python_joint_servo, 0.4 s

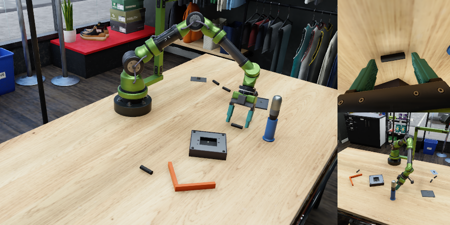R joints -48 50 -25 83 -24 69 96, 440 167 26, 5 -42 -91, 99 12 0, 72. Camera 931 -1024 732, -51 72 -48, 80 60 5
arm.servo_j([-0.829, 0.877, -0.441, 1.456, -0.412, 1.213, 1.672])
arm.gripper.move(0.072)

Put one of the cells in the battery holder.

arm.servo_j([-0.829, 0.880, -0.440, 1.457, -0.410, 1.208, 1.674])
arm.gripper.move(0.032)
